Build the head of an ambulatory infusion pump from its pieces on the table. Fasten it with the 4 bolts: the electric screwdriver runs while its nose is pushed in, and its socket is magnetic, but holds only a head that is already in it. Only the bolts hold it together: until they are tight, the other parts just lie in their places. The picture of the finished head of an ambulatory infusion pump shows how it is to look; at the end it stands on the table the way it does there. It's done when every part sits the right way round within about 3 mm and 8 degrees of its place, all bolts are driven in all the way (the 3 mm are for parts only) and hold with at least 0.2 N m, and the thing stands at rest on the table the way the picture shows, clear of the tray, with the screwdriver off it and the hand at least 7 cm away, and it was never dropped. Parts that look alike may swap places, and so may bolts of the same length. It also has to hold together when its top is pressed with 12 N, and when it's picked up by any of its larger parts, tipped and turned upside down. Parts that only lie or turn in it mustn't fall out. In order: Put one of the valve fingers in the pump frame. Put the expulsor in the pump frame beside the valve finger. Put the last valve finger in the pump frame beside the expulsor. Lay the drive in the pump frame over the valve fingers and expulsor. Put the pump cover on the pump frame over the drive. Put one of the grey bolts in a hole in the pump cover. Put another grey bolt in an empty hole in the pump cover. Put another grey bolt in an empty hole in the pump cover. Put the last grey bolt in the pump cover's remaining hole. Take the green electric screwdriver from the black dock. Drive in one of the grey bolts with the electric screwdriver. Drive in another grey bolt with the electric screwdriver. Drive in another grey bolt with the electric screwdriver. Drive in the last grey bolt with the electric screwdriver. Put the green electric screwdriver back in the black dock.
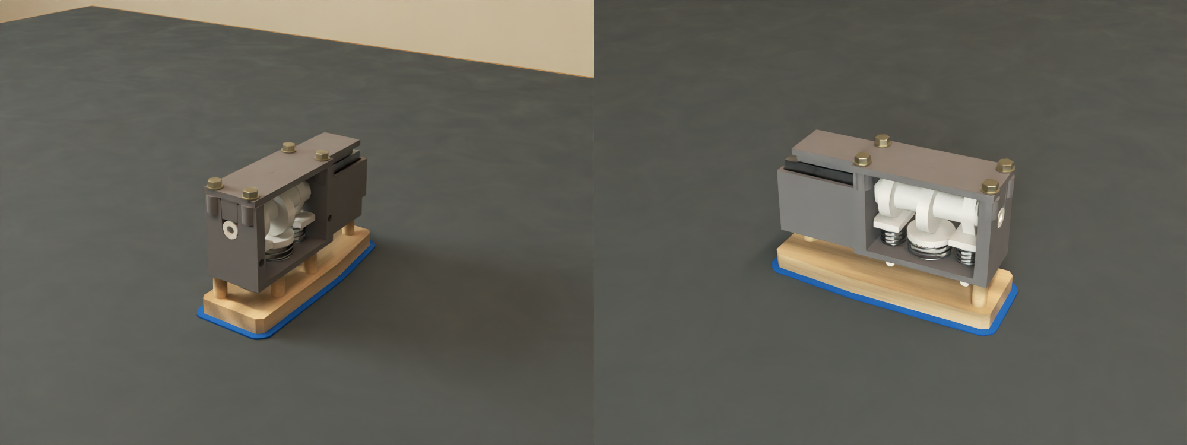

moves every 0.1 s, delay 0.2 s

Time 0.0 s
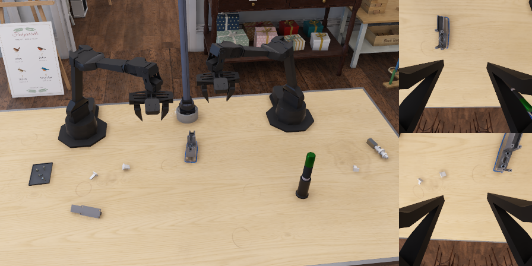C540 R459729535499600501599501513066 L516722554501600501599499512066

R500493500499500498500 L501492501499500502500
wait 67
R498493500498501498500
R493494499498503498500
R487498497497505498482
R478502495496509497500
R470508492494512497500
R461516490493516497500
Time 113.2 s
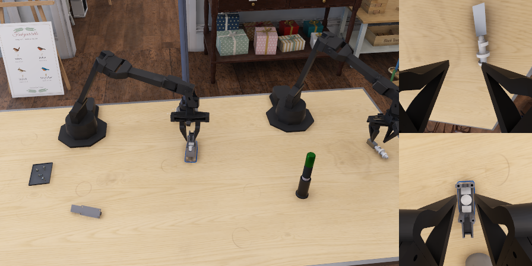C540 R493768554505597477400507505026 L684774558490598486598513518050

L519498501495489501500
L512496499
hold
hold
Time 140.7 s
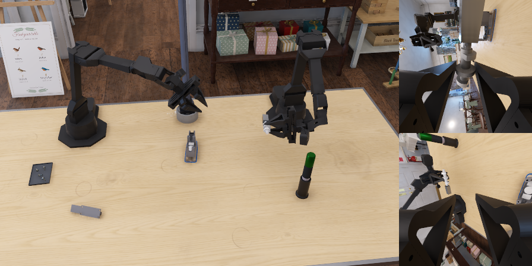C540 R505723549577564497436577502030 L557747546400506496506600492027

L437472480500504527500
L437472480500503527500
L438472481501503526500
L439472481501502526500
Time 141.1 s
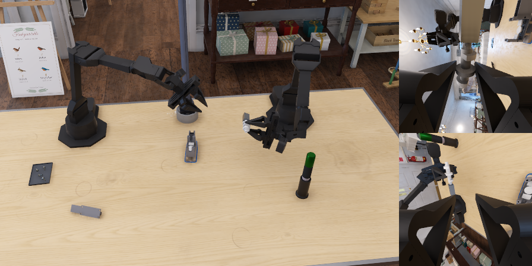C540 R505723549577564497436577502030 L537740540402478501478597494027

L444474484501502524500
L451476486502501522500
L461479490501501518500
L472482492501500514500
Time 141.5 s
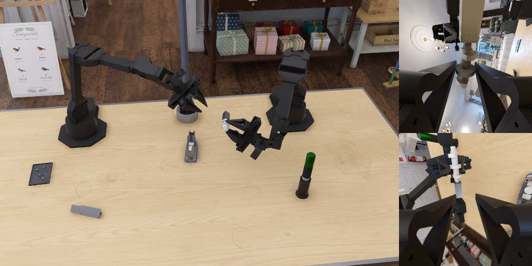C540 R505723549577564497436577502030 L518734536411455503455589497027

L483485494
hold
L497489497
hold
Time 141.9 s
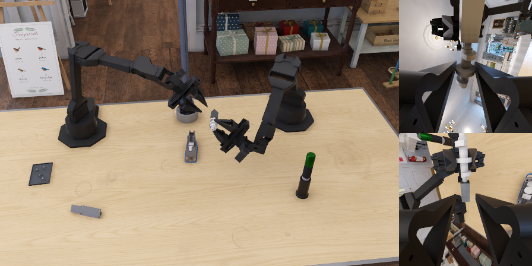C540 R505723549577564497436577502030 L511732534416446502446584499027

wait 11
R500484500
R506490500499501497500
R511495500
R516500500499501498500
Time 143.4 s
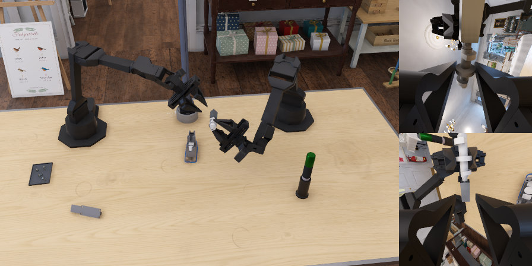C540 R505723549577564497436577502030 L511732533416445502445584499027

R518503500498501498500
R517502500
R515499500
R513497500499501497500
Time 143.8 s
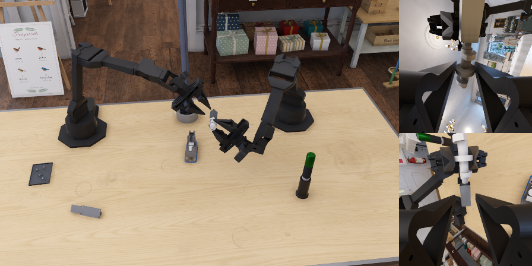C540 R509726548576564496436577502030 L511732533416445502445584499027

R511494499
R509493499
hold
hold
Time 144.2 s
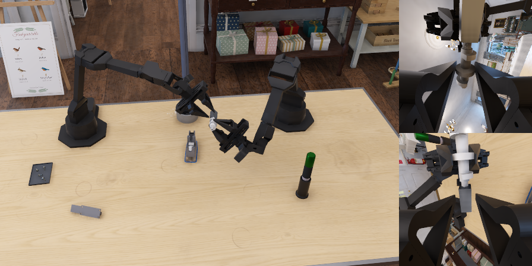C540 R513730548576564495436576503030 L511732533416445502445584499027

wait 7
R503488500499500497470
hold
hold
hold
hold
hold
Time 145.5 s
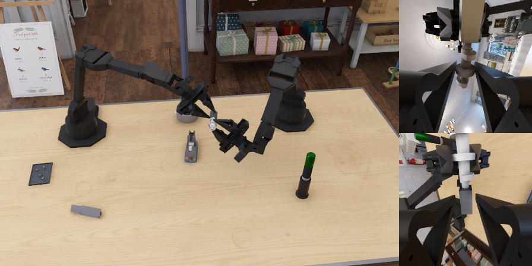C540 R513730548576564495436577503030 L511732533416445502445584499027

hold
hold
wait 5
L500492500498500502514
L500492500498500502511
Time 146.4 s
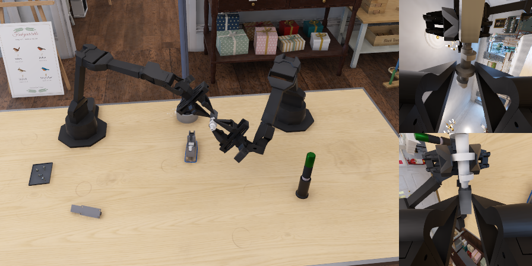C540 R513730548576564495436577503017 L511731533416445501445584499027

hold
hold
hold
hold
